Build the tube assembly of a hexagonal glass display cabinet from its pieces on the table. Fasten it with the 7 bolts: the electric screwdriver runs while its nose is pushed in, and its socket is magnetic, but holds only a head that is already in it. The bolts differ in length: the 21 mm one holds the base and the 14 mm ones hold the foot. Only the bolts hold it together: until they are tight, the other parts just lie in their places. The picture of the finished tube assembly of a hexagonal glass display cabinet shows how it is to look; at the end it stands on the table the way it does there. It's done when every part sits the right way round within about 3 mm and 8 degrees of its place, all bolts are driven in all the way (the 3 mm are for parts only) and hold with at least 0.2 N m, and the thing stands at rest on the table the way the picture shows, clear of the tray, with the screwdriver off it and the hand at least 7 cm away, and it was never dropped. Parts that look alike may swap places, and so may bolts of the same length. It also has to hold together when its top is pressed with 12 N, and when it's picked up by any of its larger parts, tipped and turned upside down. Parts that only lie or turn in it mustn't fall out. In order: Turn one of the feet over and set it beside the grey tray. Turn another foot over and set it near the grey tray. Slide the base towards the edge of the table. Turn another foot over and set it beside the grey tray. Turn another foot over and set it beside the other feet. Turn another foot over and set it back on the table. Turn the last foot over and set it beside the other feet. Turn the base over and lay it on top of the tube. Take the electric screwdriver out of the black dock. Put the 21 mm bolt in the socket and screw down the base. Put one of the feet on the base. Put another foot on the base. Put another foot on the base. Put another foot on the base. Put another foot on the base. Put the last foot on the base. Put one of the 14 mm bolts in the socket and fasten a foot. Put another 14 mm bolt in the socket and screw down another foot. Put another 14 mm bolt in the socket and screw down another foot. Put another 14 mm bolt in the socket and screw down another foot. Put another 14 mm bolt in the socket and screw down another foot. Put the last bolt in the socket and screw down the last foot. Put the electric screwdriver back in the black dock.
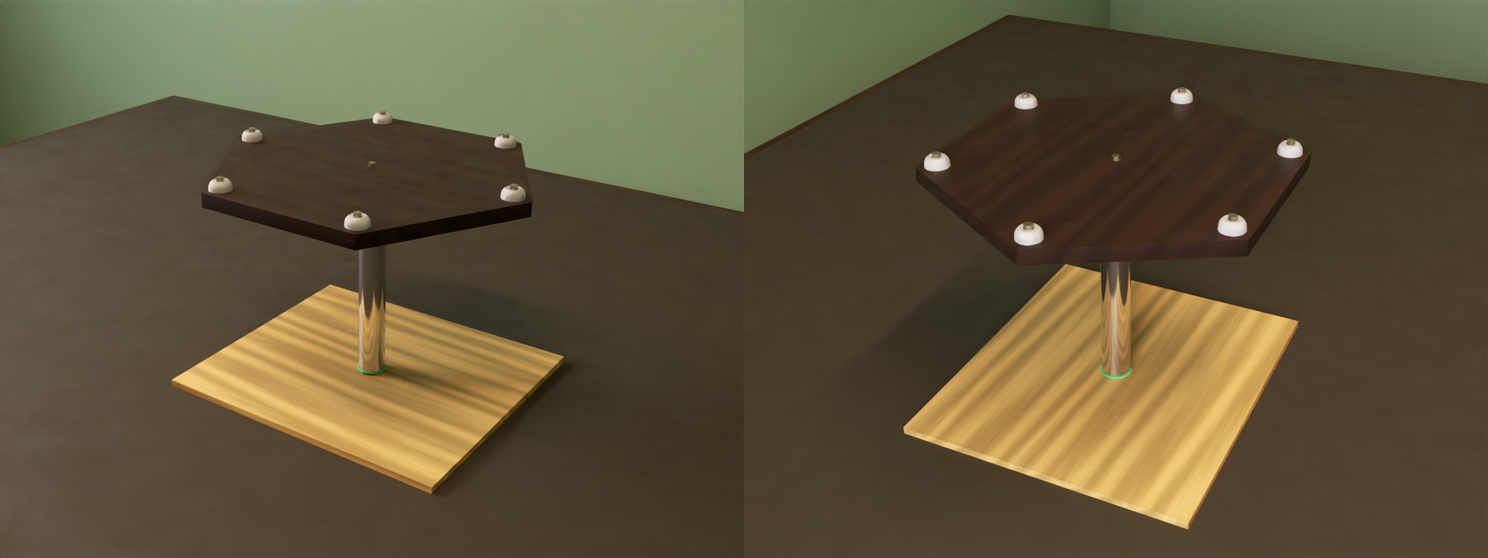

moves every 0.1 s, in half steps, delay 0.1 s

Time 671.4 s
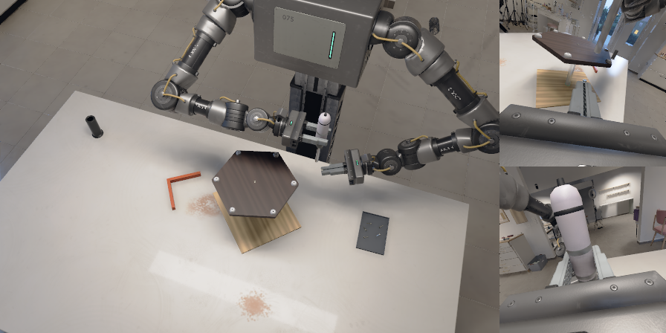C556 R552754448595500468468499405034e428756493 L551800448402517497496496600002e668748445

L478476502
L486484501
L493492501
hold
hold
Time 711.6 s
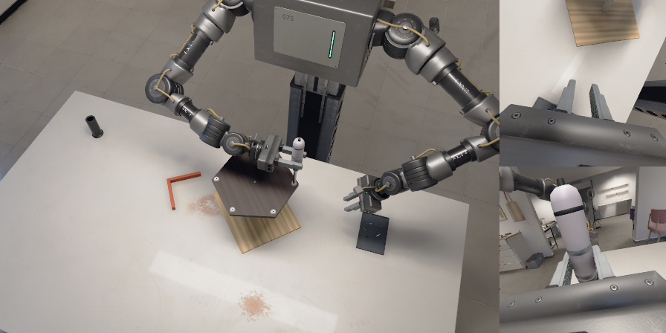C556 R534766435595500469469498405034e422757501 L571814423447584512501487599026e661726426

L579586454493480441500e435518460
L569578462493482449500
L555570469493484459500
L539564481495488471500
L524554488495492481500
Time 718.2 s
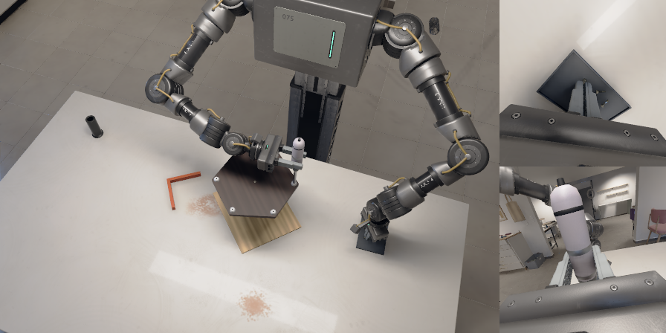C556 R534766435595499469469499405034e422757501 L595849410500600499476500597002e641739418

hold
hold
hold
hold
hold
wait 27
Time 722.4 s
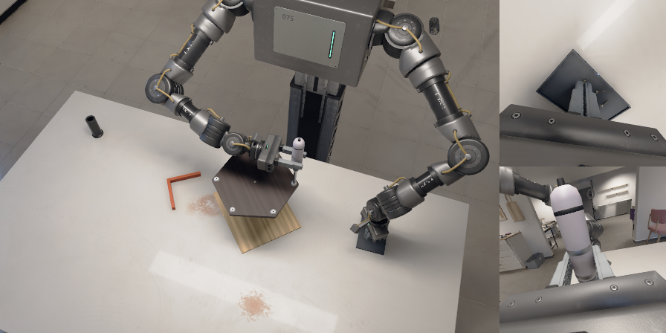C556 R534766435595499469469498405034e422757501 L595849410500600499476500597002e641739418

R502502499503498500500 L497470503500500503500
R500500500 L489458509500502510500
R500498500500496500500 L477450519499504521500
R501496502500494500500 L461448534498504535500
R501494502500494500500 L446448551498506548500
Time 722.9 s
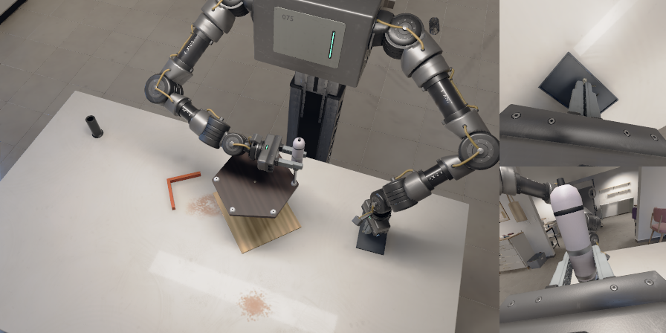C556 R534765435596500471471499404034e422756500 L591839412490599499477499597002e647735419

R501486502500496500500 L432444560496508562500
R501474502 L426442565496510568500
R504458505500498500500 L426438565493510570500
R509446508 L429436565491508569500
R517436512 L432434562490506567500
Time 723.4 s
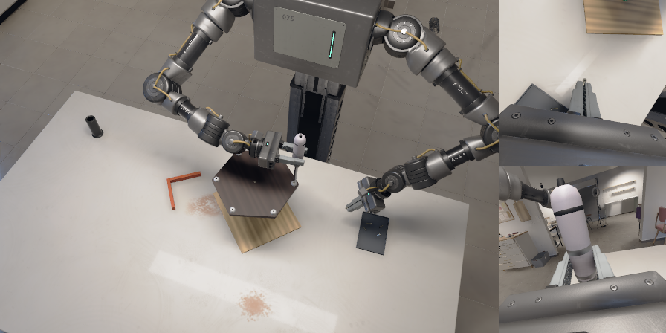C556 R535760435596500474474500404034e422754498 L574825428441581498487493599002e665733432

R530432522499502498500 L432432562490506567500
R544440532499504498500 L434430561488506568500e508536529
R551464538500506500500 L435428560488504568500
R553494540500506500500 L437430556487504564500
R549524535 L443436544490502552500
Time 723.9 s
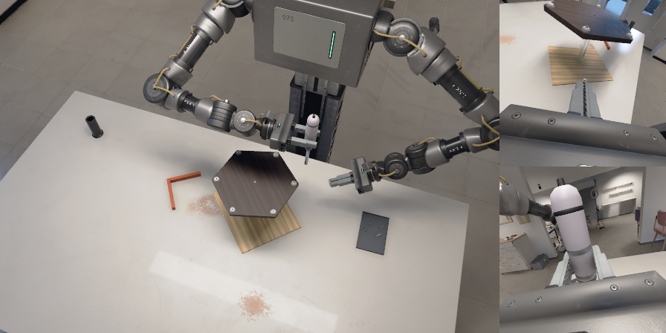C556 R544747442596501471471499404034e423752494 L558808443407537497495496600002e671739441

R541538529499502498500 L448444531493502536500
R525534518500502500500 L456454515496500521500
R513522510 L465462505
R505510503 L476476502500500503500
L487486503
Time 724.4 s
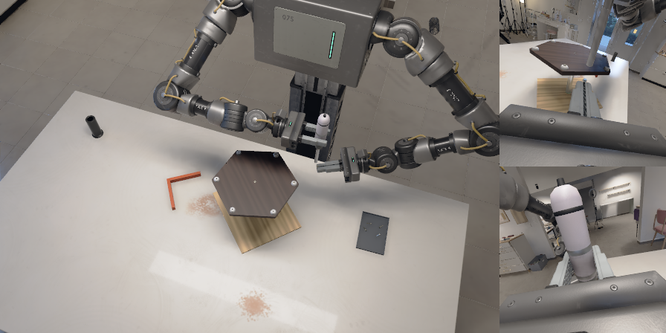C556 R552754447595500469469499405034e429760496 L547796448401515497497499600002e667748443

hold
hold
hold
hold
L500500500
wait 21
L498498501
L497494500
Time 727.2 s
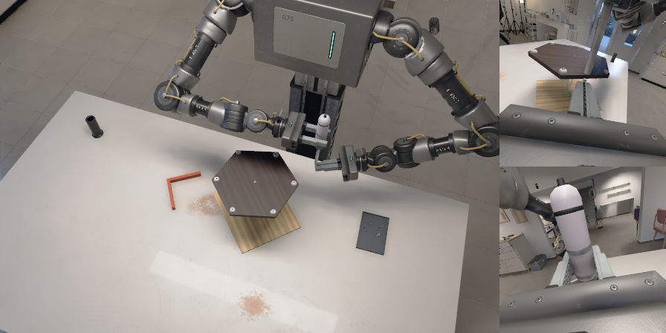C556 R552755447595500469469499405034e429760496 L546795448401515497497499600002e666748442

L497490500
L498488501
L501488502
L501490502
L500494500
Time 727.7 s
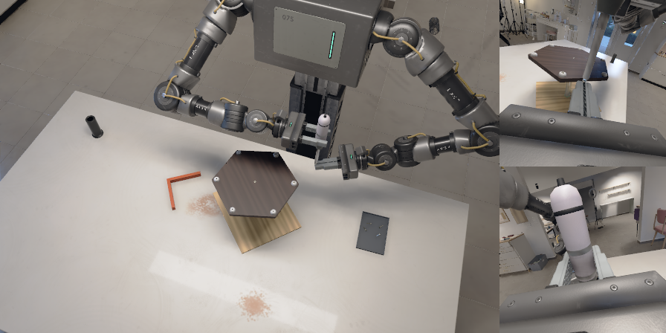C556 R552755447595500469469499405034e429760496 L546792448401515497497499600002e667747442

L501496502
L501494502
hold
L498494501
L498492501
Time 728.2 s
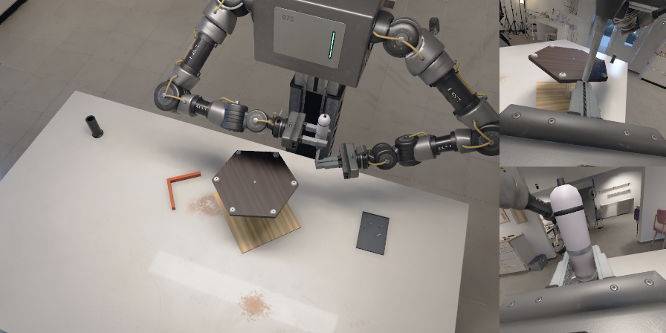C556 R552754447595500469469499405034e429760496 L546792448401516497497499600002e667746442

L498490501
L498490501
L498490501500500503500
hold
L500492500
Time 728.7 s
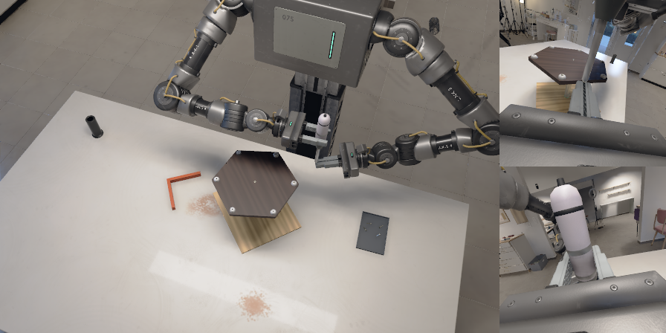C556 R552754447595500469469500405034e429760496 L546790448401516497497499600002e667746442

L500494500499500506500
L498494501499500508500
L498494501500500513500
L497496500500500516500
L497496500498500517500
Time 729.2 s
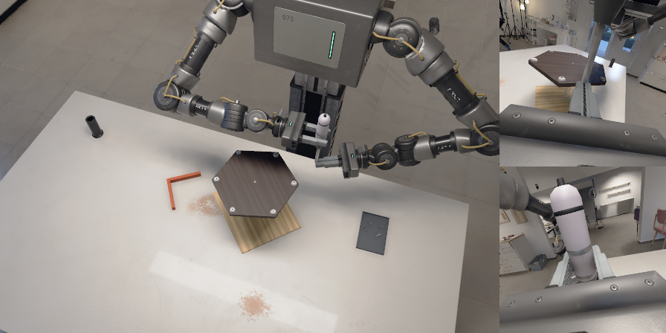C556 R552754447595500469469500405034e429760496 L546790448401510497497499600001e667747443

L497496500500500516500
L498496501500500513500
L498500501499500508500
L500504500
L500504500
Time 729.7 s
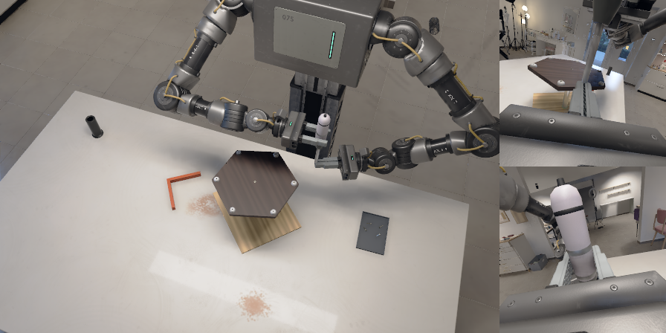C556 R552754447595501469469499405034e429760496 L545790448400500497497499600001e665751444

hold
hold
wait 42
L498500501500500500540
L500500500500500500540
L500500500500500500540
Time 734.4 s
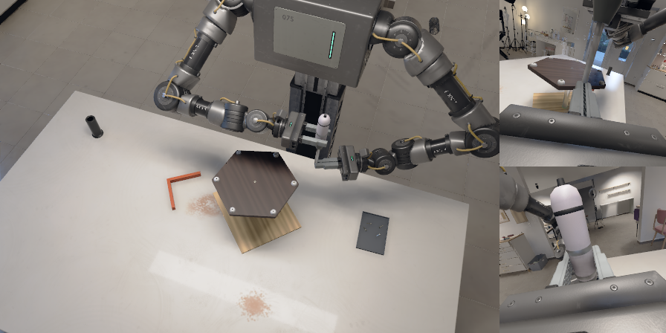C556 R552754447595500469469499405034e429760496 L545790448400500497497500600001e665751444

L498498501500500500540
L498500501500500500540
L500500500500500500540
L501500502500500500540
L501500502500500500539
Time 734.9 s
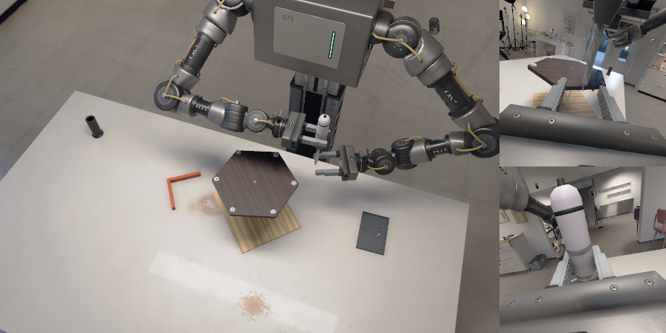C556 R552755447595500469469500405034e429760496 L545790448400500497497500600054e665751444

hold
hold
hold
hold
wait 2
L503500500
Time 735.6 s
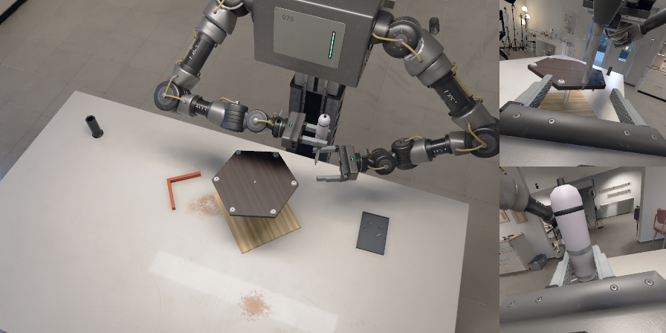C556 R552755447595500469469499405034e429760496 L545790448400500497497499600100e665751444

L508500501
L514502501
L521500504500502500500
R497498503 L518500509499506496500
R486498508500498500500 L498500520498514491500
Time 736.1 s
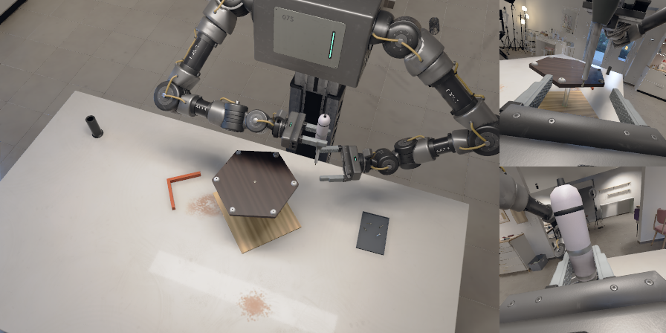C556 R552755447595500469469499405034e429760496 L548791448400500498498499600100e667750445

R471498515500494500500 L470502529496522485500e481484467
R452496526500488500500 L437502540495534478500
R434494536499484498500 L414500549493542472500
R416496545499480498500e428456545 L402498554490548469500
R404498549500478500500 L405498554490548469500
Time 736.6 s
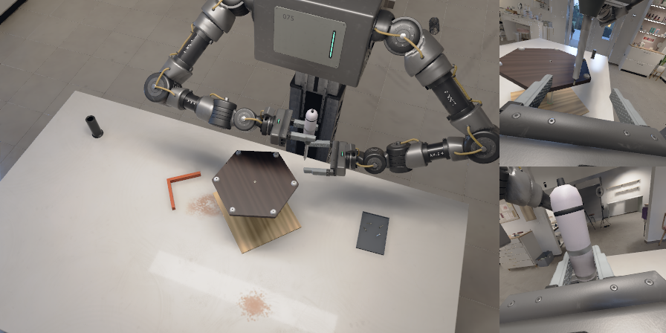C556 R543754452597500475475499403034e421756501 L539791456403514519519502598100e660747436

R404500549500478500500 L412500548493546472500
R416502545500480500500 L427500541494538477500
R441510535500484500500 L449500529495528484500
R464518522500488500500 L471498521497518490500
R485524510 L488498510498508494500
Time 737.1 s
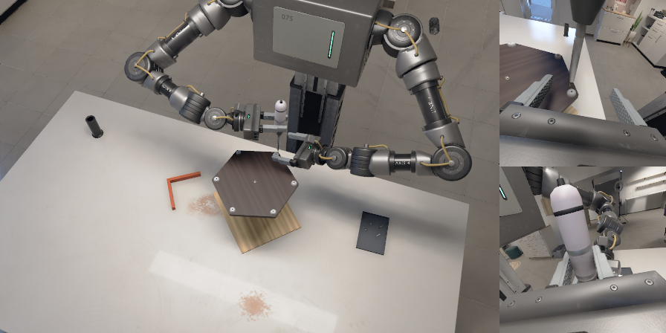C556 R522755463600500492492499400034e407746514 L518791467420535549552500585100e633746418

R498524504
R501518502
R501510502
hold
hold
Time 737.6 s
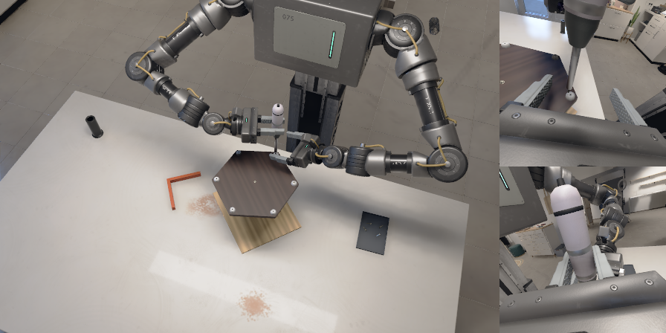C556 R520760464600500495495499400034e406747515 L517791468423538551555500584100e629745416

hold
hold
hold
R500498500
hold
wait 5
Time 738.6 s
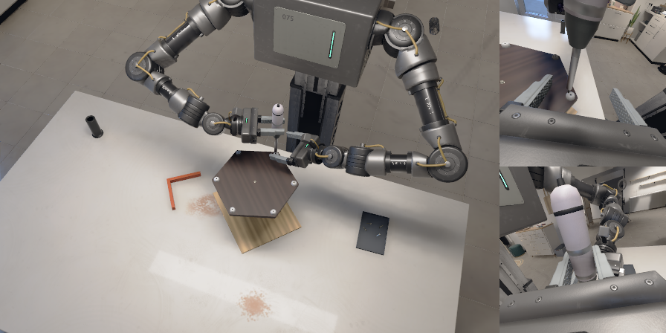C556 R520760464600500494494499400034e406747515 L517791468423538551555500584100e629745416

hold
hold
hold
hold
hold
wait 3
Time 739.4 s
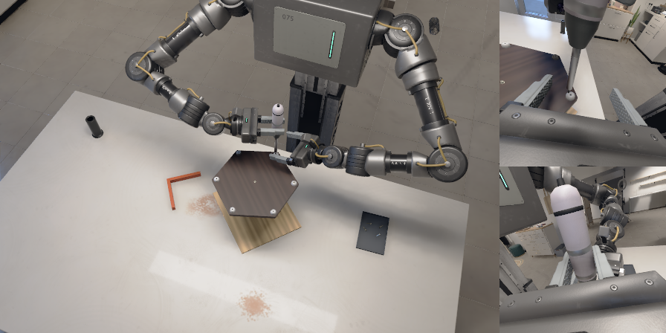C556 R520760464600500494494499400034e406747515 L517791468423538551555500584100e629745416

hold
hold
hold
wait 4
R501500502
R503502503
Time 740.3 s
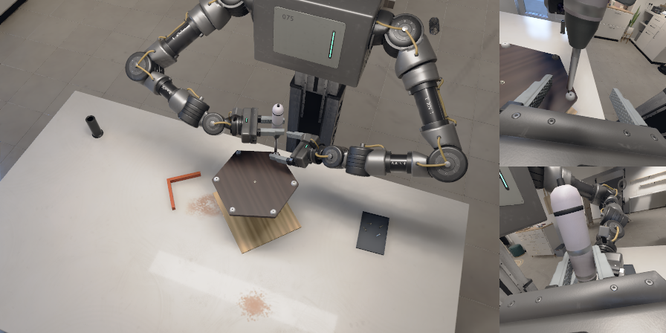C556 R520760464600500494494499400034e406747515 L517791468423538551555500584100e629745416

R502502506
R502502506
R502502506 L501500502
hold
R501500502
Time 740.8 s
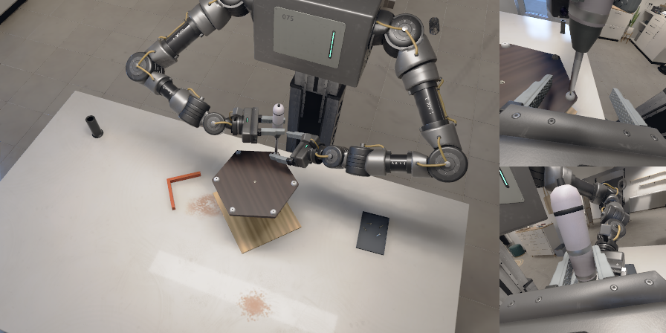C556 R521761465600500494494500400034e407747516 L517791469423538551555500584100e629745416

R500500500
R500502500
R500502500 L500500500
R500502500
R500502500
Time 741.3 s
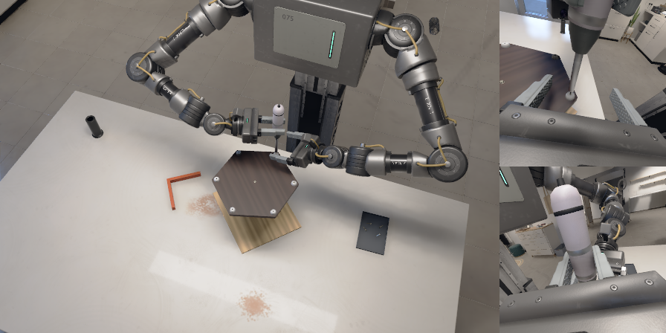C556 R520762465600500494494499400034e407747516 L517791468423538551555500584100e629746417

R500502500
hold
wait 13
R500502500
R500506500
hold
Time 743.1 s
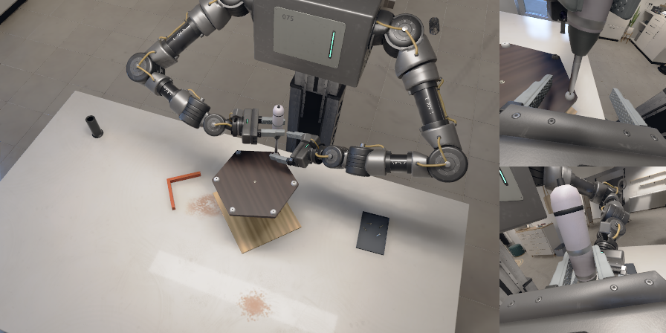C556 R520762465600500494494499400034e407748516 L517791468423538551555500584100e629746417

R500504500
hold
R500502503
R501502502
hold
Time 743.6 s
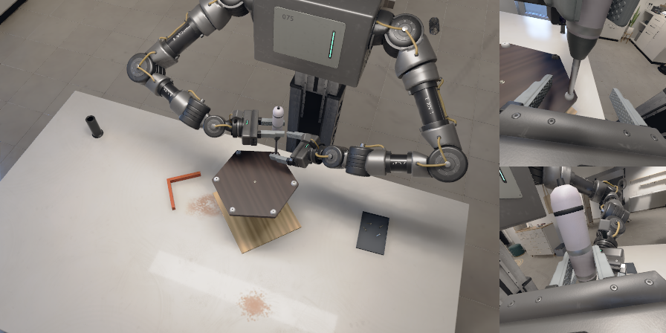C556 R520764465600500494494499400034e407748516 L517791468423538551555500584100e629746417

R500502500
R500500500
hold
hold
hold
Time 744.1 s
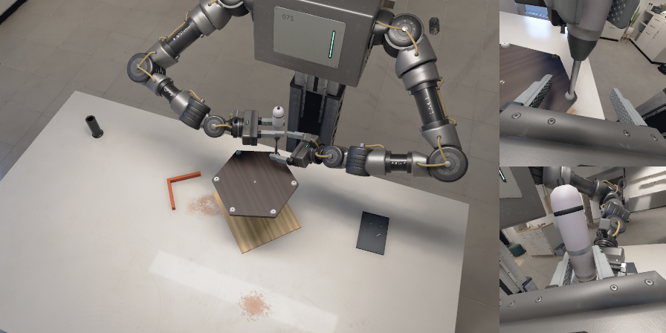C556 R520764465600500494494500400034e407748516 L517791469423538551555500584100e629746417

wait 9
R500502500
R500504500
R500506500
hold
hold
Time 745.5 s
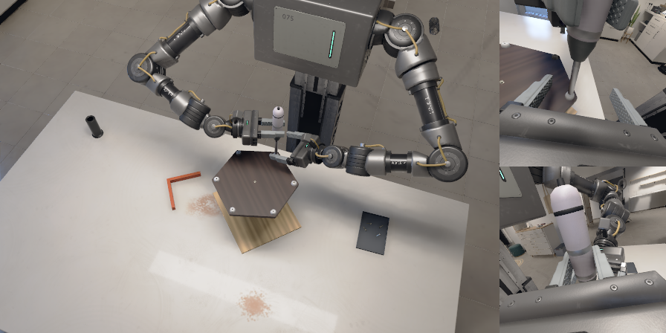C556 R520764465600500494494500400034e407749516 L517791469423538551555500584100e629746417

R501504502
R501506502
hold
R500504500
R500504500
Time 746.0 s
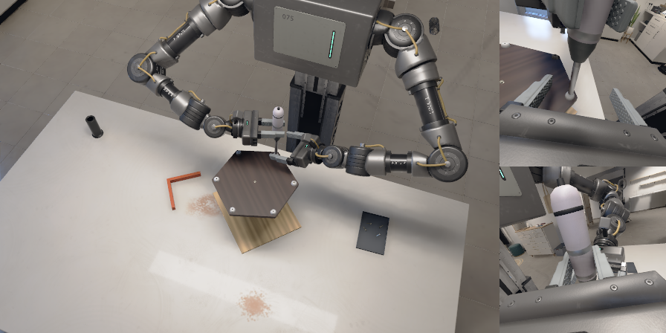C556 R520765465600500494494499400034e407749516 L517791469423538551555500584100e629746417

hold
R500506500
hold
hold
hold
